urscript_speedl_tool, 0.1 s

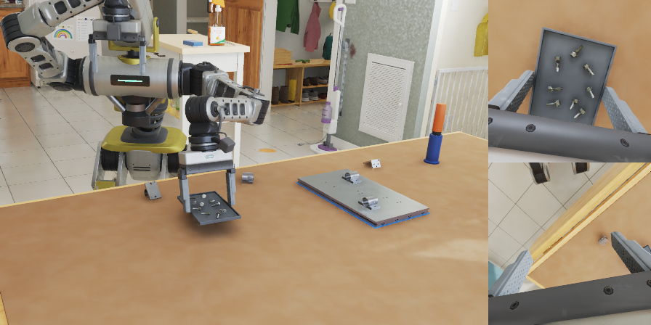R -313 232 1324, 0 100 1, 100 0 1, 110. L -56 475 1048, 11 97 -24, -90 0 -43, 96. Base. Camera 1285, 2 34 94, 100 -4 0

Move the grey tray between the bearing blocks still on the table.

speedl(in_tool([0.000, 0.000, 0.000, 0.00, 0.00, 0.00]), a=5) # right
rq_move(0) # right
speedl(in_tool([-0.098, -0.021, -0.023, 0.00, 0.00, 0.00]), a=5) # left
rq_move(56) # left
set_base([0.000, 0.000, 0.00])
